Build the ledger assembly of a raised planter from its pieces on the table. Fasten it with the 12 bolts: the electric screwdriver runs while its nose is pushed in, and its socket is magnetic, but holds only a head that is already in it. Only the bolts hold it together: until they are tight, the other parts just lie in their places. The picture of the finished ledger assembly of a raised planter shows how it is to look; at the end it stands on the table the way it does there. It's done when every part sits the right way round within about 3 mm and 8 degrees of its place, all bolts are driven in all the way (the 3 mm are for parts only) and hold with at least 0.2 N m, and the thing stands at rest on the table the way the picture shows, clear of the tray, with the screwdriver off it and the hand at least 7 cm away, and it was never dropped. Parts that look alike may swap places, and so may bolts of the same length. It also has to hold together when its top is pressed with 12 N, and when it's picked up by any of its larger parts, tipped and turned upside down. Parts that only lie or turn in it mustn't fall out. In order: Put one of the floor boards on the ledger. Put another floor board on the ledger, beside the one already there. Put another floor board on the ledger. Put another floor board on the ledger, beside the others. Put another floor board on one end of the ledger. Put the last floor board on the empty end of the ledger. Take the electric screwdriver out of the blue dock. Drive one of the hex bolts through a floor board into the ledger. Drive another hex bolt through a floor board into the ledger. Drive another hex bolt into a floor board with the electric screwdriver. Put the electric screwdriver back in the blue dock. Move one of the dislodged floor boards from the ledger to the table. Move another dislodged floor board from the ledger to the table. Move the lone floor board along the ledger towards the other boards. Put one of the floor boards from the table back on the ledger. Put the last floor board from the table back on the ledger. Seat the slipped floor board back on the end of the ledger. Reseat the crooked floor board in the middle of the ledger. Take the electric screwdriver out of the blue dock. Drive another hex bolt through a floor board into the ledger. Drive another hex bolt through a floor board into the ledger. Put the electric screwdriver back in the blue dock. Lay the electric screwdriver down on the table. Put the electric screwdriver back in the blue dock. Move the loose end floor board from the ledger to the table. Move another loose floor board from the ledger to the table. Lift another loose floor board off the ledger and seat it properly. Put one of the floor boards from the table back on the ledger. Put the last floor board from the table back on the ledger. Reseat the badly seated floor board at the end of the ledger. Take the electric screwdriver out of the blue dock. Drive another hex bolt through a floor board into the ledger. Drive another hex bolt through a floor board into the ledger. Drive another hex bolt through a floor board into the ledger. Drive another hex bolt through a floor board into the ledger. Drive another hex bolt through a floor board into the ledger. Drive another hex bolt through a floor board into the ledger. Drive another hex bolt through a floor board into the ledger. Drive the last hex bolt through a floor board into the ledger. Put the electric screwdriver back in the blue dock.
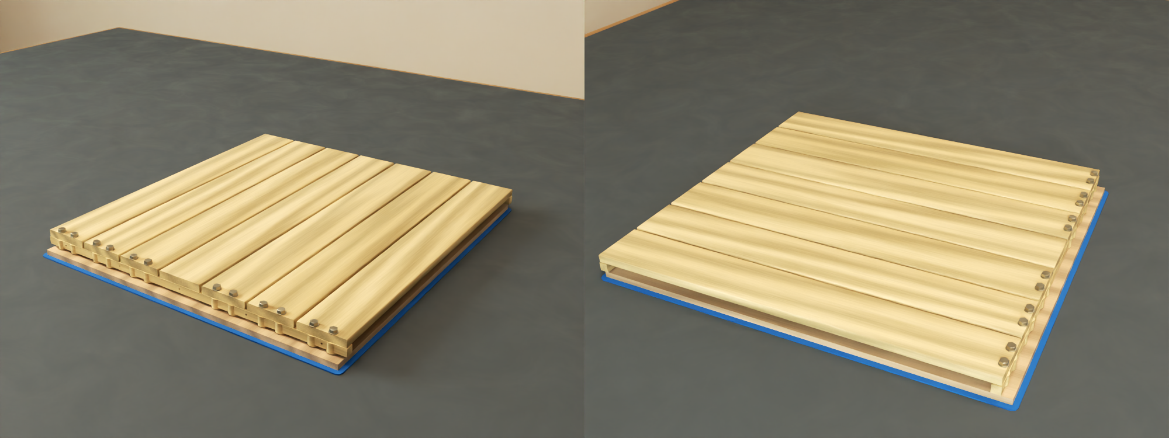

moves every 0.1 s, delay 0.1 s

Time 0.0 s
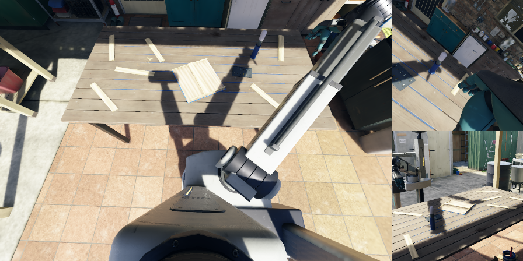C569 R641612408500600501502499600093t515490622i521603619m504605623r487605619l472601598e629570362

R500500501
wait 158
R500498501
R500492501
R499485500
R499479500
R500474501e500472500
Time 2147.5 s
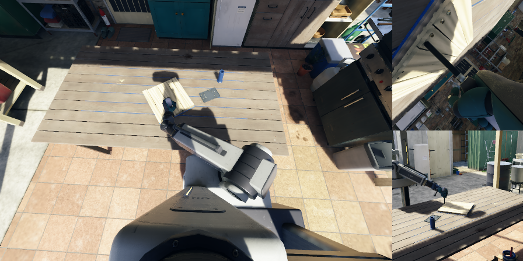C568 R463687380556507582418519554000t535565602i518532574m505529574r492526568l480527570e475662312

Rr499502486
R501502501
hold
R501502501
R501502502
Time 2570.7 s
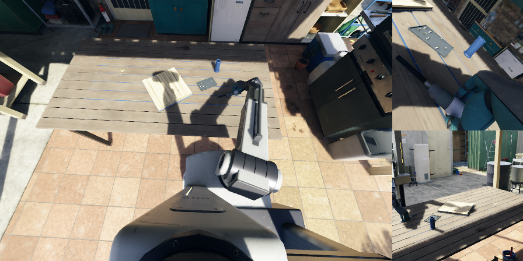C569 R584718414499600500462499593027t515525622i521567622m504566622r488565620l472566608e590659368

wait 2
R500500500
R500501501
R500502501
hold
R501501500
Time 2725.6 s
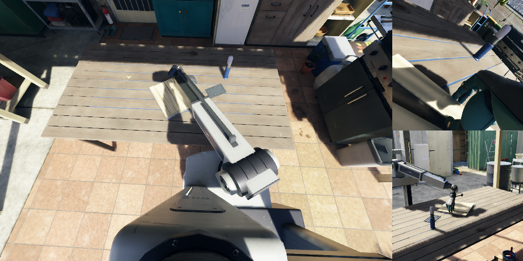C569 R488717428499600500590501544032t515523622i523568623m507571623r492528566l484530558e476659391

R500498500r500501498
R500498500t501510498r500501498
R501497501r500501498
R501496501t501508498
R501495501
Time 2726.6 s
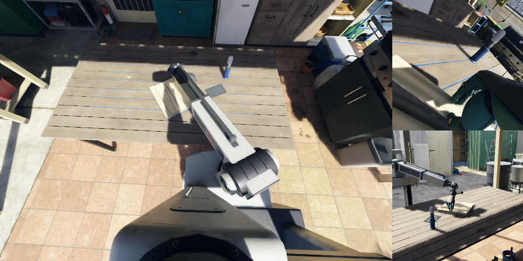C569 R487708428499600500590500544022t515529621i523565622m507568622r492529564l484531557e476652391

hold
hold
hold
hold
hold
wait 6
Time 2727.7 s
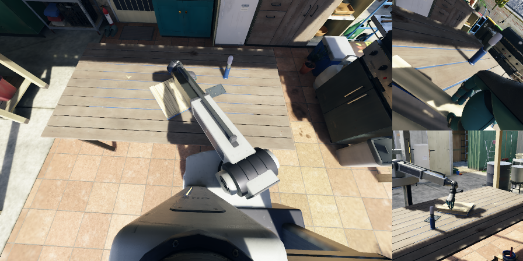C569 R487707428499600500590500544022t515529621i523565622m507568622r492529564l484531557e476651391

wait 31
R499500499
R496503496
R492506493
R488506490
R485504487
R483502483500499500500
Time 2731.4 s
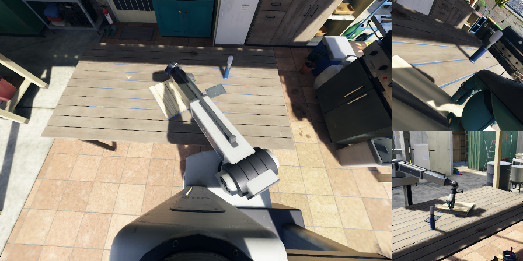C569 R482709424500600500590500544022t515529621i523565622m507568622r492529564l484531557e471653387

R479501480
R474501478
R469501476500499500500
R467500474
R467500473499499500500
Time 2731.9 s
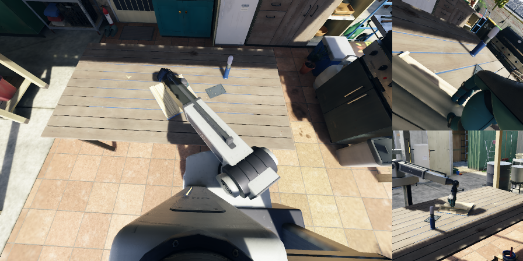C569 R469710412500600501589499545022t515529621i523565622m507568622r492529564l484531557e458653375

R467500472499498501500
R468499471
R468499471
R466499472499499500500
R467499473499498500500
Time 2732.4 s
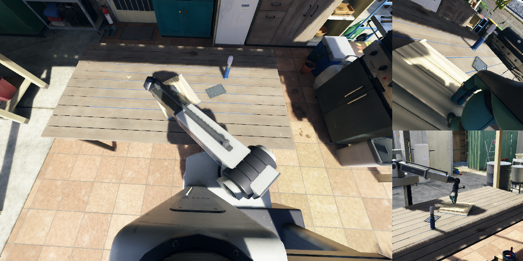C568 R453705401500600501589500546022t515529621i523565622m507568622r492529564l484531557e446648365

R467499473
R467498473500499501500
R468498473500499501500
R470499474
R473499477499499500500
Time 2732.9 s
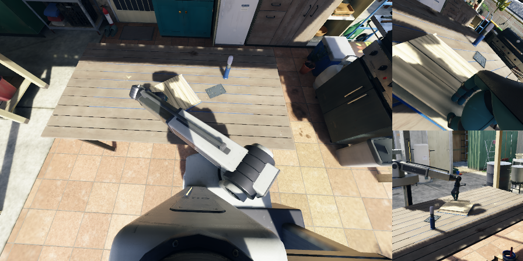C568 R435704386500600501588500548022t515529621i523565622m507568622r492529564l484531557e430648352

R475500479
R478501481500499500500
R481501483
R485500486499499501500
R488500489499499501500
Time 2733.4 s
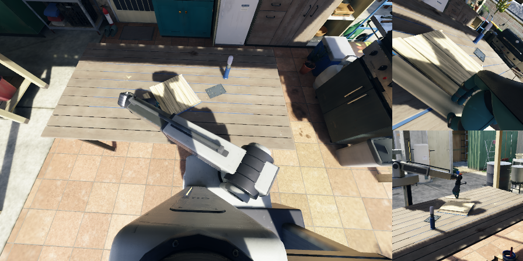C568 R422705375500600501587500550022t515529621i523565622m507568622r492529564l484531557e420648344

R491502492
R495508497
R499513500
R501516501
R502513501
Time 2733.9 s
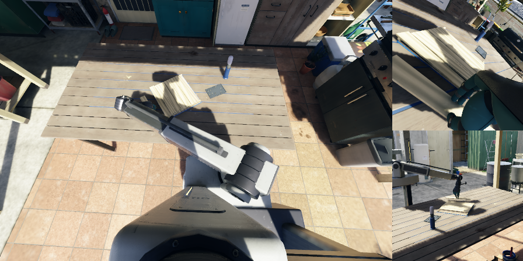C568 R419709372500600500586500550022t515529621i523565622m507568622r492529564l484531557e418653342

hold
R501501501
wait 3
R501500501
R501501501
R501502500
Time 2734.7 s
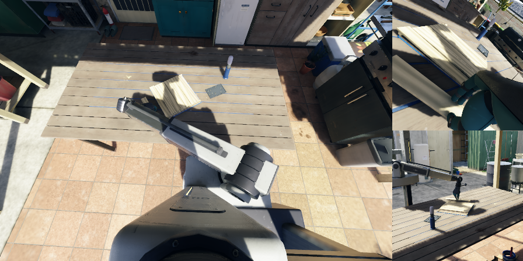C568 R419712372499600500586500550022t515529621i523565622m507568622r492529564l484531557e418654342

R501502500
R502502501
R502502501
R502502501
R501503500
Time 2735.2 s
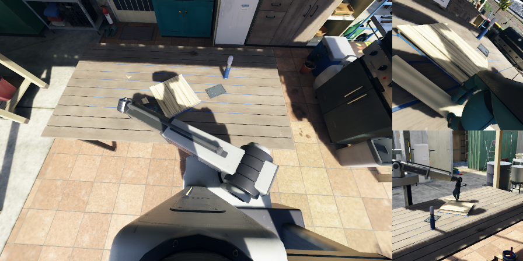C568 R419713372499600500586500550022t515529621i523565622m507568622r492529564l484531557e418656342

R501503501
R501502501
R501502501
R501502500
R501499501
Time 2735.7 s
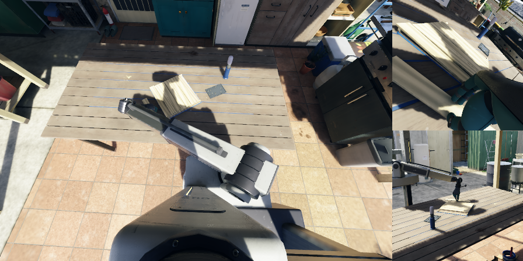C568 R420714372500600500586500550022t515529621i523565622m507568622r492529564l484531557e418657342

R500499501
hold
R501500500
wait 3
Rt501505499i500499500m499497500r500500501l500500502
Rt500497500i500505501m500503501r500500503l500500506
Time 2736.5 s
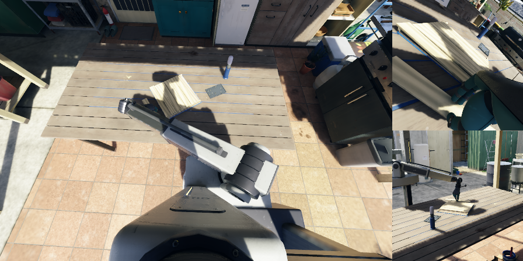C568 R420714372500600500586500550022t515529621i523565622m507568622r492529564l484531557e418657342

Rt500489501i501512501m500510501r499501510l500501510
Rt500486501i501514500m500512500r499501507l499501511
Ri501512500m500512501
Ri500505500m500505500r500501503l499501505
Rr500501503
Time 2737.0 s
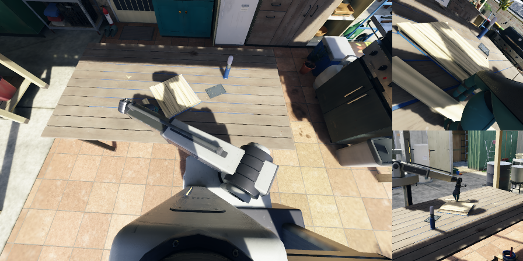C568 R420714372499600500586500550050t515515622i524581623m506581623r491531575l482532569e418657342

Rr500501503
Rr500501502
Rl500500501
Rr500500501
hold
R500497500
R501492500
R501486501
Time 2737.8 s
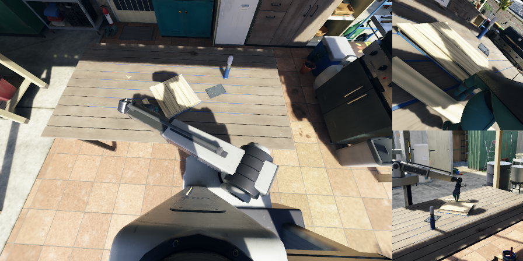C568 R419713372499600500586500550051t515515622i524580623m506581623r491531578l482532571e418655342

R502481502
R502483502
R501491501
hold
hold
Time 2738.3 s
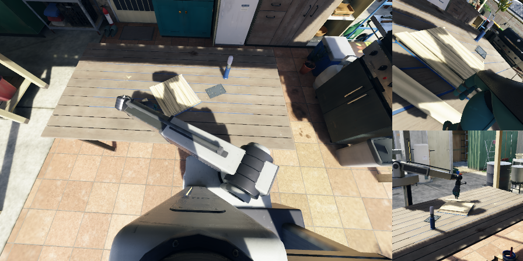C568 R420707372499600500586500550051t515515622i524580623m506581623r491531578l482532571e419650342

hold
hold
hold
hold
hold
hold
hold
R501499501
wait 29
R503498503t500496500i500504500m500504500
R507494508
R512491514m500503500
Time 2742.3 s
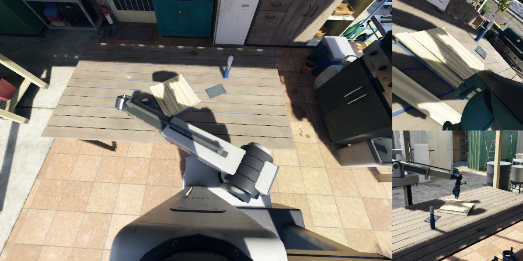C568 R422705374499600500586500550057t515512622i524584623m507584623r491531578l482532571e420649343

R518491520
R524493526
R528495531
R531496533
R534498533
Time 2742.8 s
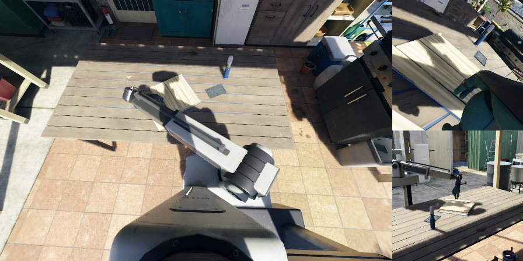C568 R434702387499600500586501550058t515511622i524584623m507584623r491531578l482532571e431646355

R536498533
R537499535
R537499534
R538499534
R538499532
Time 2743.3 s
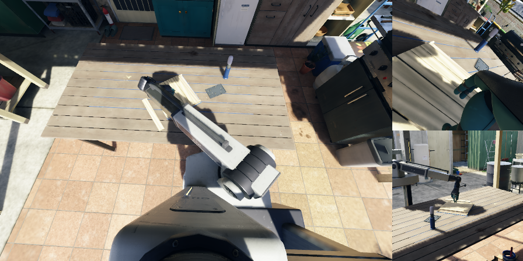C568 R454702405499600500586501550058t515511622i524584623m507584623r491531578l482532571e448645370

R537501530
R537502530
R535503528
R532503526
R529503522
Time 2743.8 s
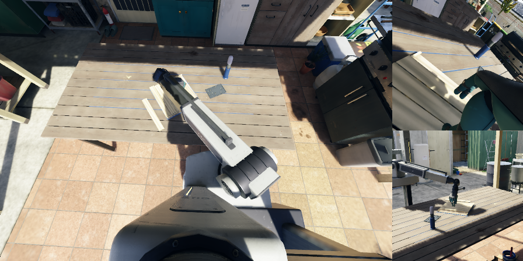C569 R469708416499600500586501551058t515511622i524584623m507584623r491531578l482532571e461651379

R525504518
R519506513
R512507509
R506504504
hold
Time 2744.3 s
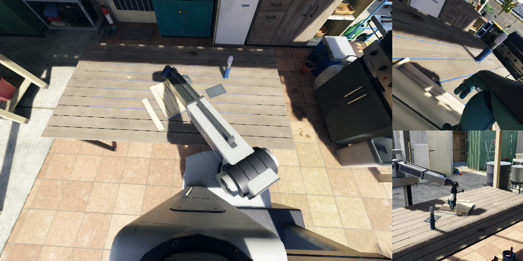C569 R478710423499600500586500551058t515511622i524584623m507584623r491531578l482532571e468654384

R501500500
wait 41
R501501501
R500503501
R499505501
R499505500
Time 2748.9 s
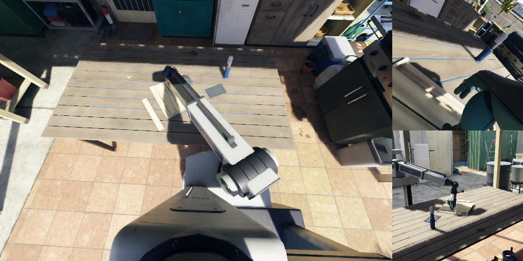C569 R477711423500600500586500551058t515511622i524584623m507584623r491531578l482532571e468655384

R500505500
hold
hold
hold
hold
hold
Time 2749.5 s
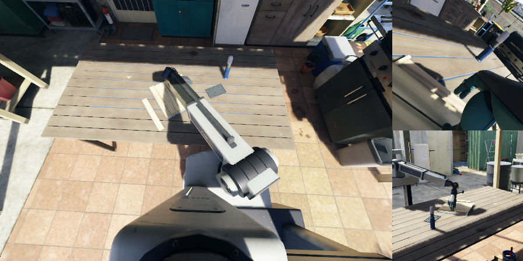C569 R477713422500600500586500551058t515511622i524584623m507584623r491531578l482532571e468656384

R501500500
R502501500
hold
R501501501
hold
R501501501
hold
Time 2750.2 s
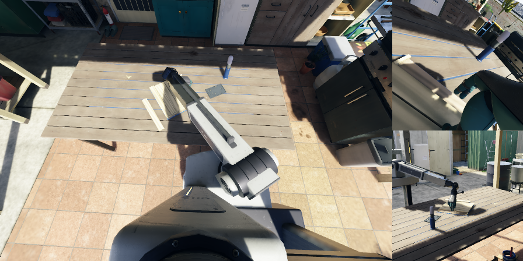C569 R477714423500600500586500551058t515511622i524584623m507584623r491531578l482532571e468657384

R501501500
R501501500
R501501501
R501501501
R501502501
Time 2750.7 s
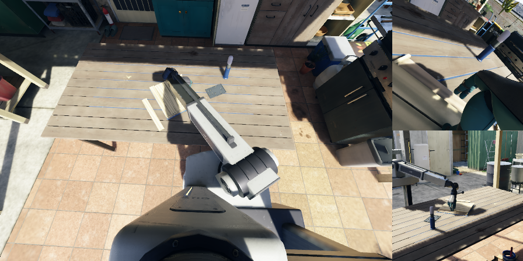C569 R477714423500600500586500551058t515511622i524584623m507584623r491531578l482532571e468657385

hold
R500501500
R500501500
R501500501
hold
hold
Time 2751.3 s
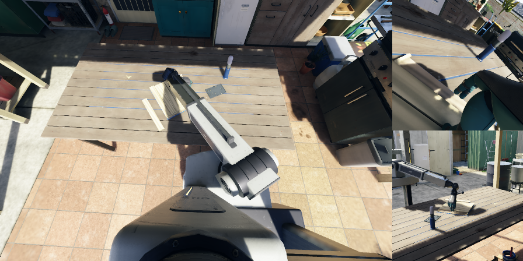C569 R477715423499600500586500551058t515511622i524584623m507584623r491531578l482532571e468658385

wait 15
R502500501
R503501501
R503501501
R503501502t499500500
hold
R502501502
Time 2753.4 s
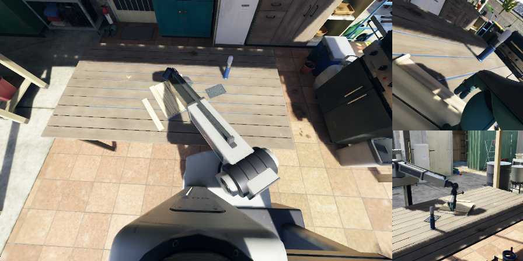C569 R478715423499600500586501551059t515510622i524584623m507584623r491531578l482532571e469658385

R502500502
R503499502t501500500
R503500501
R502500501
Rt500501500
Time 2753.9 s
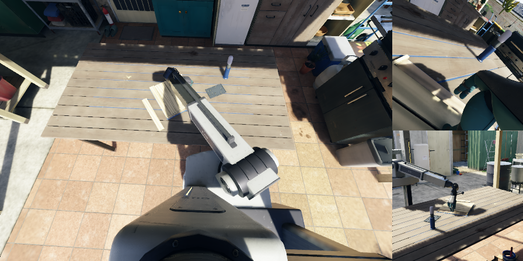C569 R479715424499600500586500551059t515510622i524584623m507584623r491531578l482532571e470658386

hold
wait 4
R503500501
R504500502
R504500502
R503501502
